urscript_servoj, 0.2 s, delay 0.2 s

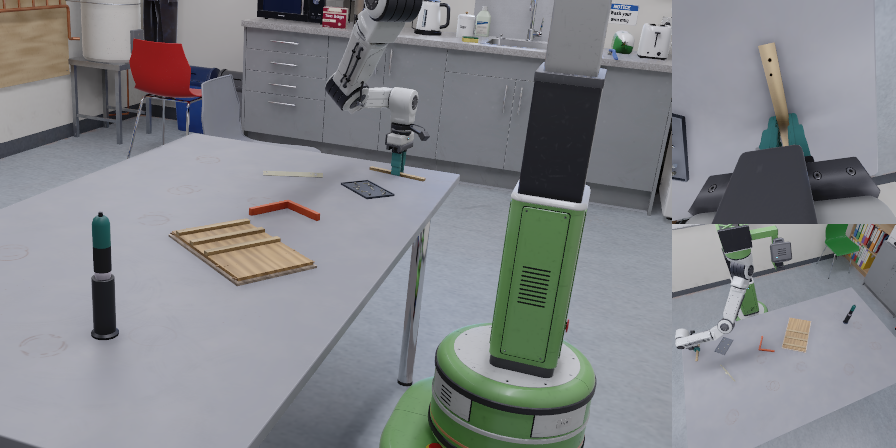R joints 44 43 67 60 -39 -83 -87, 411 -520 15, 0 0 -100, -19 -98 0, 15. Torso joints 534. Base. Camera -172 1807 682, 30 -89 -34, -94 -34 7
servoj([0.7653, 0.7429, 1.1684, 1.0550, -0.6737, -1.4409, -1.5162])
rq_move(214)
set_torso([0.534])
set_base([0.000, 0.000, 0.0000])

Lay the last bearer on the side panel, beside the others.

servoj([0.7476, 0.7483, 1.1700, 1.1024, -0.6754, -1.4803, -1.5290])
rq_move(228)
